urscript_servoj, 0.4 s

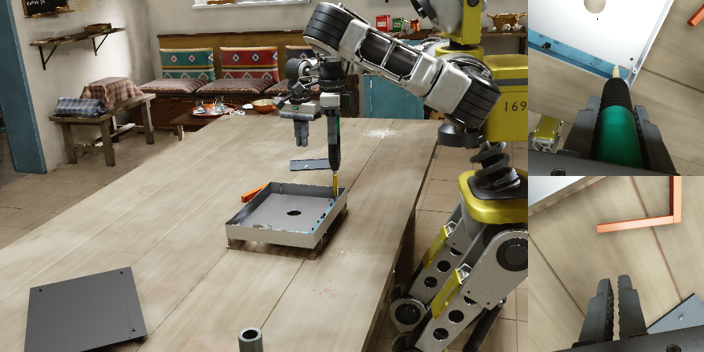R joints 78 54 -78 107 -96 94 -13, 431 -240 152, 0 0 -100, 91 -42 0, 7. L joints 120 1 -108 101 -62 70 87, 328 -66 217, 0 0 -100, -6 -100 0, 31. Torso joints 381. Base. Camera 238 1359 647, 18 -92 -34, -98 -16 -7
servoj([1.3658, 0.9502, -1.3570, 1.8668, -1.6736, 1.6451, -0.2350]) # right
rq_move(239) # right
servoj([2.0891, 0.0151, -1.8780, 1.7602, -1.0858, 1.2191, 1.5109]) # left
rq_move(183) # left
set_torso([0.381])
set_base([0.000, 0.000, 0.0000])

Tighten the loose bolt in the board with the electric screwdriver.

servoj([1.3658, 0.9501, -1.3571, 1.8677, -1.6741, 1.6451, -0.2339]) # right
rq_move(235) # right
servoj([2.1171, 0.0414, -1.8471, 1.7561, -1.0545, 1.2608, 1.4904]) # left
rq_move(255) # left
set_base([0.000, 0.000, 0.0003])
